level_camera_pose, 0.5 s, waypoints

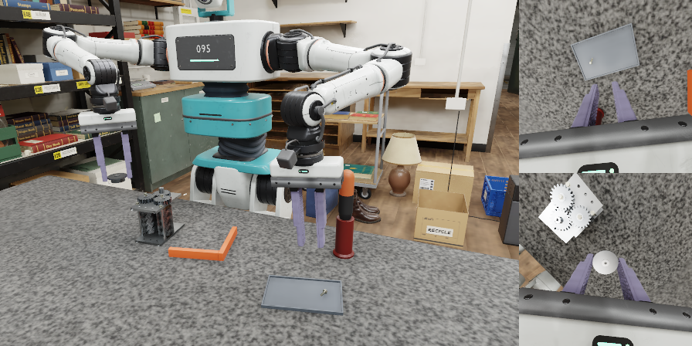R -382 300 904, 0 100 0, -94 0 -35, 49. L 92 358 642, 8 100 1, -94 7 33, 27. Base. Camera 451, -1 32 95, 100 3 0
R405575476500600500406500465049 L523590411508600501406507533027 B500500500

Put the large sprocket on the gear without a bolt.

R423565472500600500402500522036 L529600400511599501433507574018
